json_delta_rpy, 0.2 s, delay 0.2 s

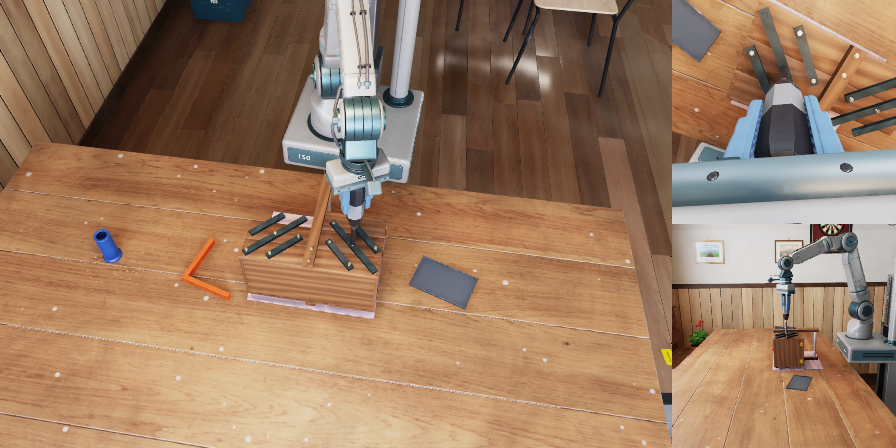R 495 135 1090, 0 -1 -100, 55 -84 1, 34. Base. Camera 1179 246 1937, -59 -13 -80, -22 98 0

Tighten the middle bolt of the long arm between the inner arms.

{"arm": {"position": {"x": -0.1, "y": 0.3, "z": -3.3}, "grip": 0.22}}
